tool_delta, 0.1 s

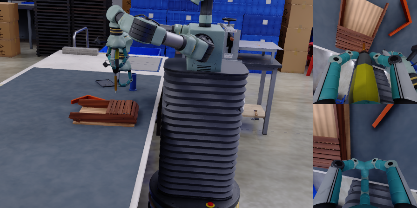R -160 550 1828, -2 99 -10, 42 10 90, 0, tips 0 -6 132, 5 3 132, -6 3 132. L -178 402 1695, -1 100 1, -76 -2 65, 27, tips 0 21 145, 20 -12 145, -17 -11 144. Base. Camera 652, 2 33 94, 100 -5 0

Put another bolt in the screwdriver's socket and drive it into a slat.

R500500500t500508494i489494491m511494492 L500500499500500500485t502485493i466517476m526509484 B500501501
